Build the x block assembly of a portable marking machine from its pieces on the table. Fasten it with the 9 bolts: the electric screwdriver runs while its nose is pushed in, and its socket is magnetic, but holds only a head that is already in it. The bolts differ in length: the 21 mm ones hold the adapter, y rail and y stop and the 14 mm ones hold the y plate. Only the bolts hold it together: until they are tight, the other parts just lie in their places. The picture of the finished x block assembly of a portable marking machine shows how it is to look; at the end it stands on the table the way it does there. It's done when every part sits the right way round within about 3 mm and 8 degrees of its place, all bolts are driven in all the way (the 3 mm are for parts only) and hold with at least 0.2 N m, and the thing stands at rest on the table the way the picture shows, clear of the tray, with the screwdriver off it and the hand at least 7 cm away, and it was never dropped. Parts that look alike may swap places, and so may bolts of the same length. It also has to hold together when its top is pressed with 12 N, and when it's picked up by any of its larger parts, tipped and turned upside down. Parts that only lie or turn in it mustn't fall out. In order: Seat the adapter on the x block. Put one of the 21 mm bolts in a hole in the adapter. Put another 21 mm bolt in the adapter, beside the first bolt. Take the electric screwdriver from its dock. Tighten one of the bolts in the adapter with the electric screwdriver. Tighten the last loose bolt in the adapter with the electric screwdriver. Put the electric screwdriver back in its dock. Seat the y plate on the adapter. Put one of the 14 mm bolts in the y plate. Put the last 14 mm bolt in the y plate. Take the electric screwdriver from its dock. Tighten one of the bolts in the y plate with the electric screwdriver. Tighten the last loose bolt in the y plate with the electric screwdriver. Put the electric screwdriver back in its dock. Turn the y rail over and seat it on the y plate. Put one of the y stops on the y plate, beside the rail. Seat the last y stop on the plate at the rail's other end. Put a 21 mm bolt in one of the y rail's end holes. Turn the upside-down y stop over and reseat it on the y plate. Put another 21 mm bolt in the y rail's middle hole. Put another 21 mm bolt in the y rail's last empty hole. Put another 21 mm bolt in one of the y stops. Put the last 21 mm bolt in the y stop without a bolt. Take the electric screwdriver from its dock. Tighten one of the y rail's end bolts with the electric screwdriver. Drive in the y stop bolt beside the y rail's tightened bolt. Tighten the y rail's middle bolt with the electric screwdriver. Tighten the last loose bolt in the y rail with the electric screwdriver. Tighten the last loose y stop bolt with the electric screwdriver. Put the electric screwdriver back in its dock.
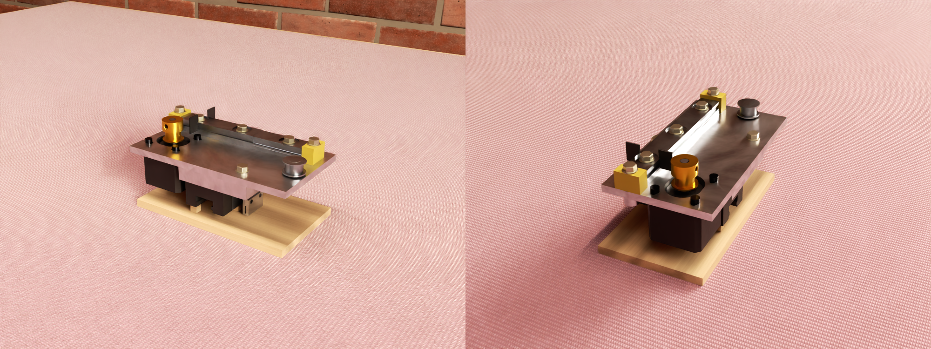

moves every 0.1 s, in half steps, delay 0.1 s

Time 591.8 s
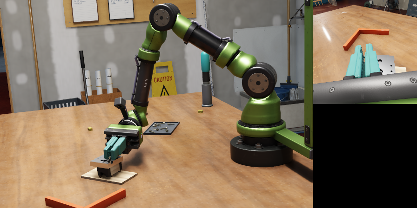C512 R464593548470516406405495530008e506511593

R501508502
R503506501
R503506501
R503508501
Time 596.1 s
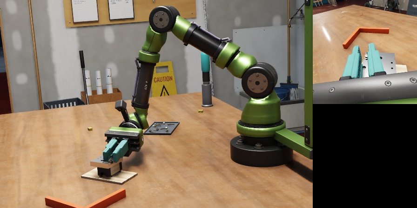C512 R464595548470515406405494530016e506512596

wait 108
R500502500
R501496504
R503488509502500499500
R507476519505500502500
R508470533512502510500
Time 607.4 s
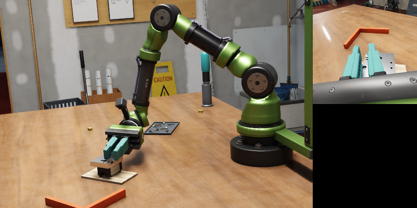C512 R464593549470516406405494530016e506511596

R508468550522502520500
R510470562531502527500
R510478575541502536500
R512488581548502540500
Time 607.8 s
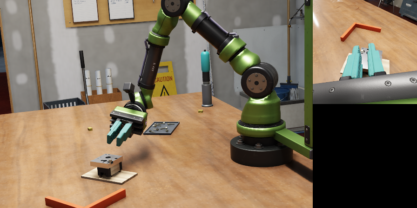C512 R466586561464528411408473528016e515502596

R511492585555498540500
R511494585557494539500
R513498589558492537500
R516502592560488531500
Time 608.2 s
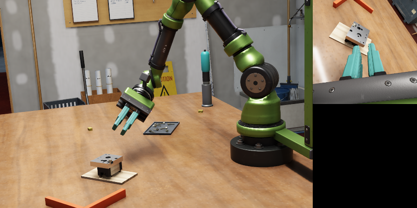C512 R469585579455549426421439509016e526492595

R519504595563484526500
R520504597561480523500
R524506597561476516500
R529510598561472510500
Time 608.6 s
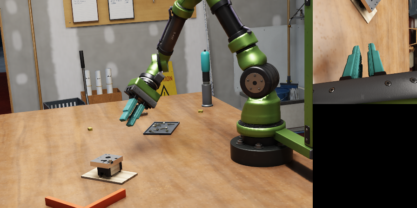C512 R473585600451569447435430469016e535487593

R531512597560468506500
R531514597556464501500
R533516599554462496500
R537518597550460491500
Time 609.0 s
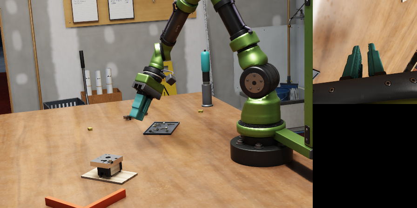C512 R479588621459586469451450428016e538486593

R541518596546458486500
R542520593540456481500
R545524590534454477500
R545524584527456475500
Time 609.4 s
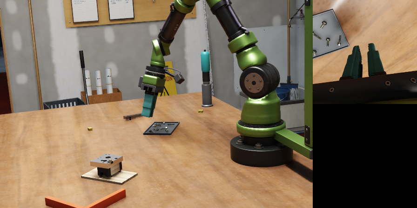C512 R488592641476596488475482405016e535488596

R539522573522460477500
R531518561517468481500
R522514543512478485500
R513508525507488491500
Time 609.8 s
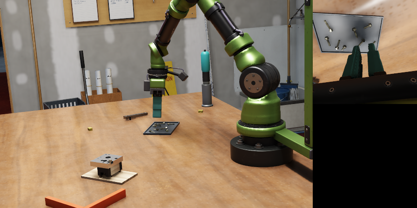C512 R495597656493600498501498400016e530493601

R506504511
hold
R500500500500500500500
hold
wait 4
